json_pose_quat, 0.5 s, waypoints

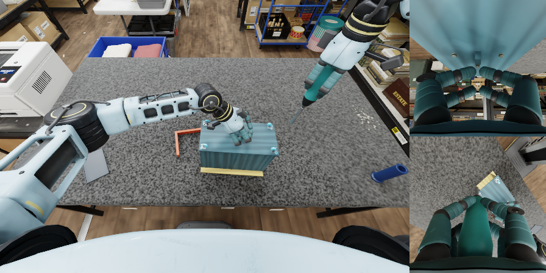R 454 -290 1160, 1 1 -100, -70 71 0, 6, tips 22 -10 128, 19 12 129, -19 5 127, -19 -8 128. L 438 -155 968, -4 -67 -74, 100 -7 0, 3, tips 19 10 109, 19 -10 109, -19 -10 109, -19 10 109. Base. Head 0 58. Camera 124 -2 1456, 53 0 -85, 0 -100 0
{"right": {"position": [0.454, -0.290, 1.160], "rotation": [0.006, -0.381, 0.925, 0.004], "gripper": 0.006, "thumb": [0.022, -0.010, 0.128], "index": [0.019, 0.012, 0.129], "middle": [-0.019, 0.005, 0.127], "ring": [-0.019, -0.008, 0.128]}, "left": {"position": [0.438, -0.155, 0.968], "rotation": [0.246, 0.682, 0.637, -0.262], "gripper": 0.003, "thumb": [0.019, 0.010, 0.109], "index": [0.019, -0.010, 0.109], "middle": [-0.019, -0.010, 0.109], "ring": [-0.019, 0.010, 0.109]}, "base": [0.000, 0.000, 0.000], "head": [0.001, 1.013]}

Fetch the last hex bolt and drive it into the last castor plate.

{"right": {"position": [0.454, -0.290, 1.161], "gripper": 0.000, "thumb": [0.019, 0.010, 0.117], "index": [0.019, -0.021, 0.107], "middle": [-0.019, -0.021, 0.107], "ring": [-0.019, 0.021, 0.108]}, "left": {"position": [0.438, -0.154, 0.990], "rotation": [0.195, 0.700, 0.655, -0.208], "gripper": 0.005, "thumb": [0.019, 0.011, 0.109], "index": [0.019, -0.011, 0.109], "ring": [-0.019, 0.011, 0.109]}}
